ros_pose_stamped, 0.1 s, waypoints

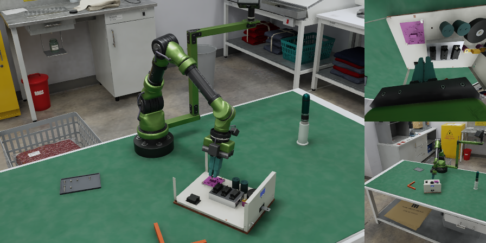R 415 44 100, 4 -21 -98, 85 53 -8, 5. Camera 1417 -569 905, -79 40 -46, 47 88 -4
pose: {position: {x: 0.4151, y: 0.0439, z: 0.1001}, orientation: {x: 0.480, y: 0.871, z: -0.082, w: 0.068}}
gripper: {position: 0.0053}

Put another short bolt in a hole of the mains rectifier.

pose: {position: {x: 0.4392, y: 0.0785, z: 0.0938}, orientation: {x: 0.507, y: 0.848, z: -0.087, w: 0.126}}
gripper: {position: 0.0058}
